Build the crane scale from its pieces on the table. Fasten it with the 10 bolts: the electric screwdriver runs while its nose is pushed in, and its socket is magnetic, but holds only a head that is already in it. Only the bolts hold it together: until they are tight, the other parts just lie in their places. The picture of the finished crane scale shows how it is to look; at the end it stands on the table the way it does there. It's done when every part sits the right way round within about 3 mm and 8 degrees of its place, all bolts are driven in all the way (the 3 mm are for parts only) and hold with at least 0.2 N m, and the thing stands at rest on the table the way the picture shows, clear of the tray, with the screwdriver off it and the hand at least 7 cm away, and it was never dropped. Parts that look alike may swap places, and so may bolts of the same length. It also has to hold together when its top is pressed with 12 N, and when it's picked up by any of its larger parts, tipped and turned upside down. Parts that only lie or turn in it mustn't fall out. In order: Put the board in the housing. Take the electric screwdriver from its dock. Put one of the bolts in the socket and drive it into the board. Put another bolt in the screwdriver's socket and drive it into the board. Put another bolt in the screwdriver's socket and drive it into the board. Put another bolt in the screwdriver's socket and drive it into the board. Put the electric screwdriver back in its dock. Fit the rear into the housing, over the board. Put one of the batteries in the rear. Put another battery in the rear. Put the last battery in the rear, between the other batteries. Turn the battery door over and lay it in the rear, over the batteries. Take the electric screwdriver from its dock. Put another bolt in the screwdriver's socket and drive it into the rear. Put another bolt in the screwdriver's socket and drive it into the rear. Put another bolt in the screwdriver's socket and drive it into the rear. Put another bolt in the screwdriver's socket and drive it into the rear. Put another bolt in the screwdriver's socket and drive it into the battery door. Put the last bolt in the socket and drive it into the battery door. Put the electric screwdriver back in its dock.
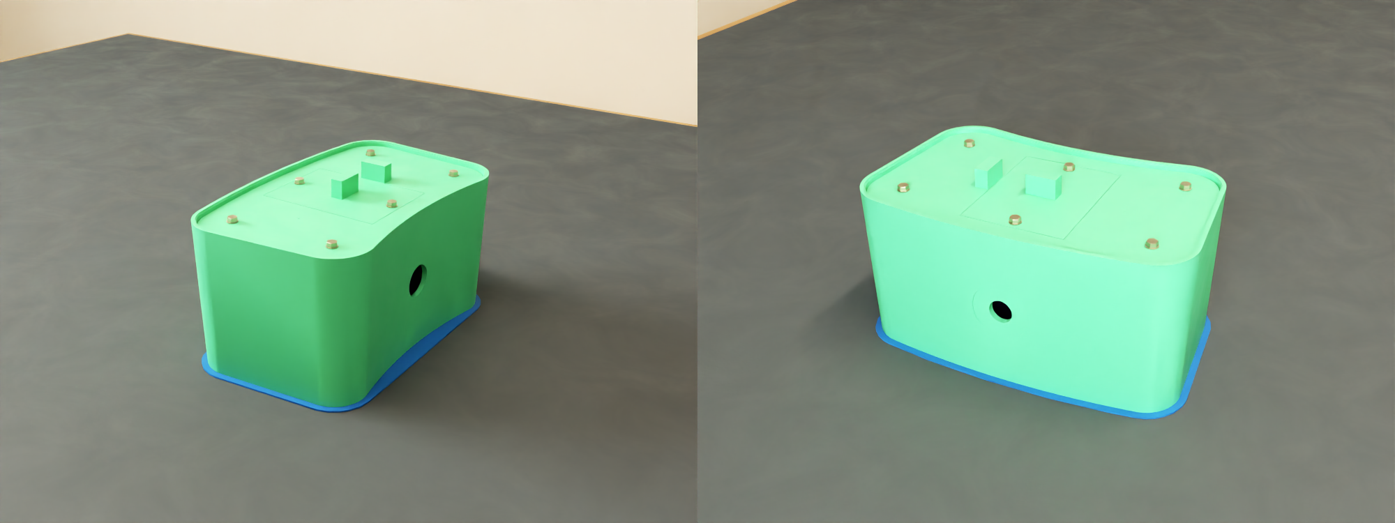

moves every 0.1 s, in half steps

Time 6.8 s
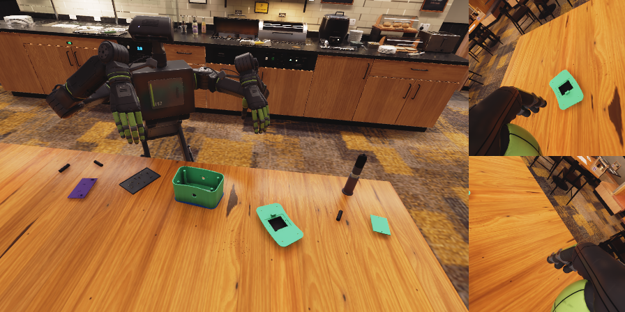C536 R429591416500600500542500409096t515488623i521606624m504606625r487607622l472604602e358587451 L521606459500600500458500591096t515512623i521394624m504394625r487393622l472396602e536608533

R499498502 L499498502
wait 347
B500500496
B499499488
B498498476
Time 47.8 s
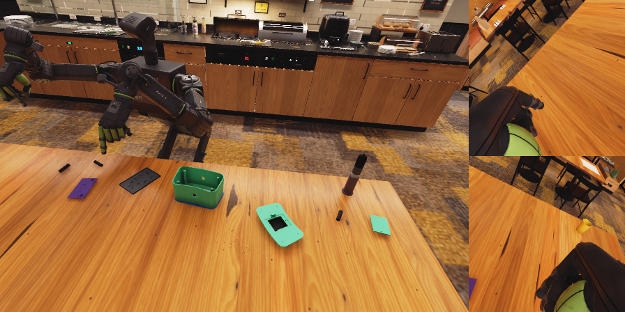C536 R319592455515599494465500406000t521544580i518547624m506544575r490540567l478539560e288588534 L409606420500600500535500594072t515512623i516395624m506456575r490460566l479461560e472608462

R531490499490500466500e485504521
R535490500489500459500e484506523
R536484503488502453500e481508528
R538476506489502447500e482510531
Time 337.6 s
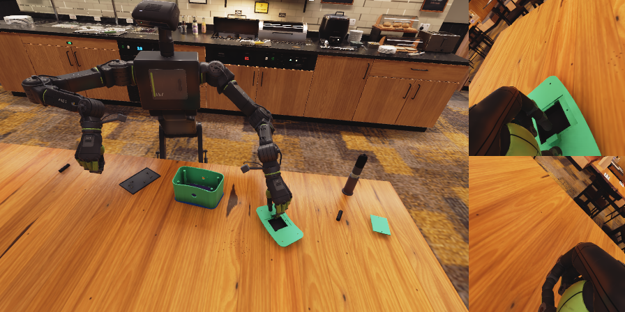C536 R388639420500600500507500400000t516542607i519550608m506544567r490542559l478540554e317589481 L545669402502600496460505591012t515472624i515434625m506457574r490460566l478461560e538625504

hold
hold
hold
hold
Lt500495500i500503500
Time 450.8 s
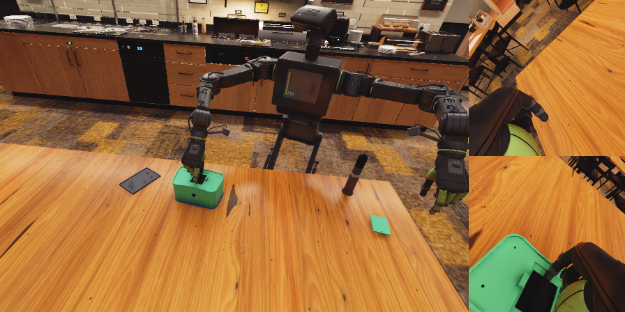C536 R472652434501600506475506403030t515515624i515576625m506545562r490543556l478542551e479595531 L645616371500600500525500597037t515489624i515418625m506457574r490460566l479461559e690575460

hold
R498500499
Rt501511499
Rt501511499
hold
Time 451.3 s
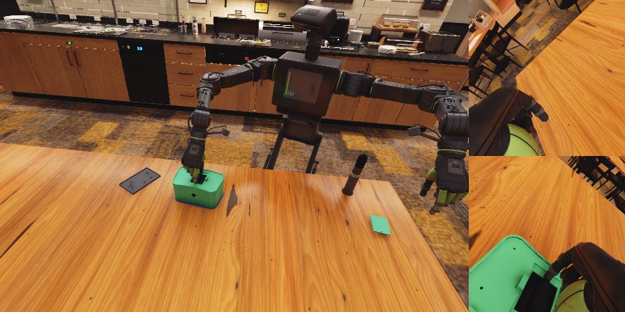C536 R472653433501600505475505403030t515515624i515576625m506545562r490543556l478542551e479595530 L645616371500600500525500597037t515489624i515418625m506457574r490460566l479461559e690575460

hold
hold
hold
hold
hold
hold
hold
hold
hold
R499500502
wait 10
Rt500506499i500495499
Rt500501500i500499500
Rt500498500i500502500
Rt500496500i500505500
R499500502t500496500i500505500
Rt500498500i500505500m500500501r500500501
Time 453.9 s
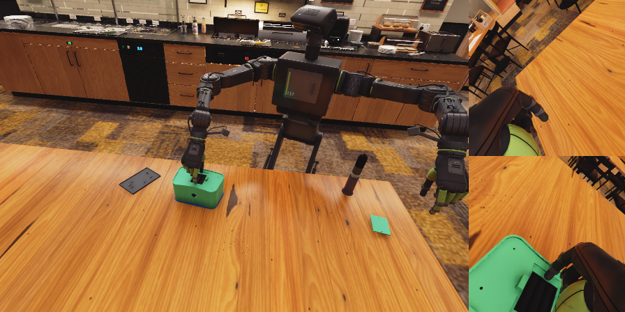C536 R472653433501600505475505403034t515512624i515577625m506545562r490543556l479542551e479595530 L645616371500600500525500597037t515489624i515418625m506457574r490460566l478461559e690575460

Ri500505500
Ri500505500r500499501l500500501
Ri500505500
Rm500499501l500499501
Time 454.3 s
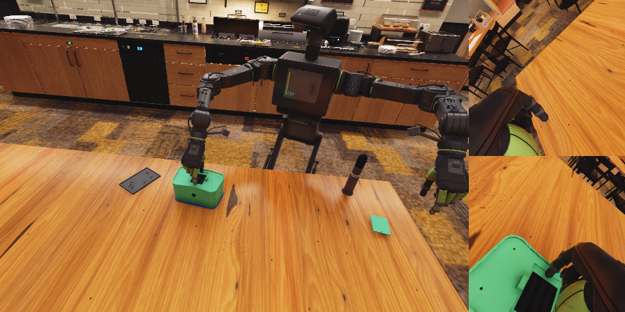C536 R472653433501600505475505403038t515510624i515581625m506545563r490542557l479542552e479595530 L645616371500600500525500597037t515489624i515418625m506457574r490460566l478461559e690575460

Rr500500501
hold
Ri500504501
R499496502
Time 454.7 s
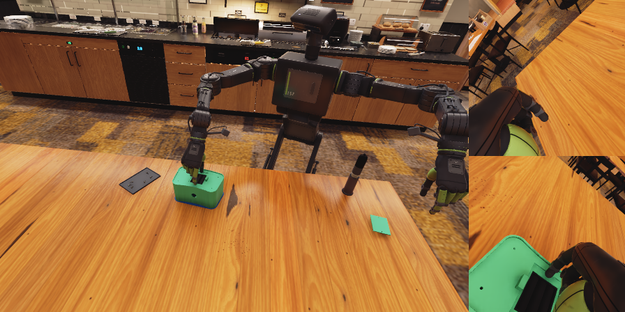C536 R472653433501600505475505403037t515510624i515581625m506544564r490542558l478541552e479595530 L645616371500600500525500597037t515489624i515418625m506457574r490460566l478461559e690575460

R499484502
R499472502
R499468502
R500476504t500501500i500498499m500499505r500499504l500499504
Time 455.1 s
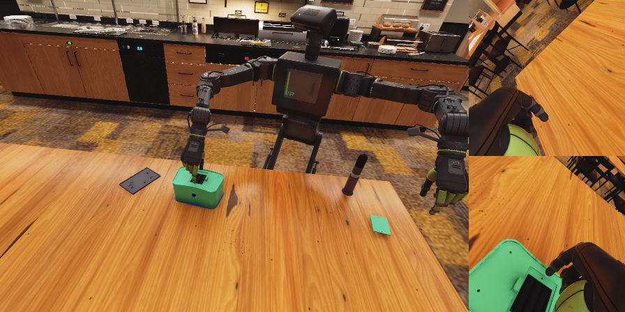C536 R472648433501600506475506403039t515510624i515585626m506544564r490542558l478541552e479594530 L645616370500600500525500597037t515489624i515418625m506457574r490460566l478461559e690575460

R501486503m500500506r500499505l500499505
R501494503m500500506r500499506l500499505
Ri500499500m500500505r500499505l500499504
Rm500500504
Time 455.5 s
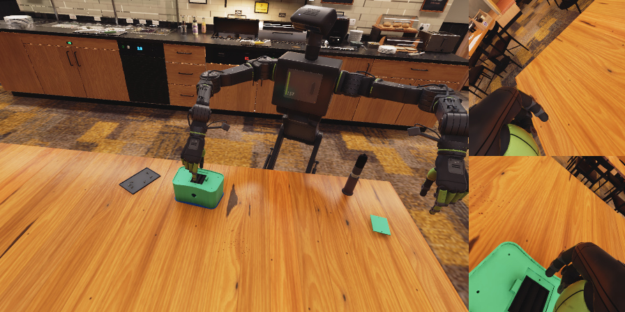C536 R472647433501600506475506403037t515511624i515583625m506544571r490541564l478539558e479593530 L645616371500600500525500597037t515489624i515418625m506457574r490460566l478461559e690575460

hold
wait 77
Li500499500
Lt500503501i501495501m499500507
Lt500511501i504488501m499495525
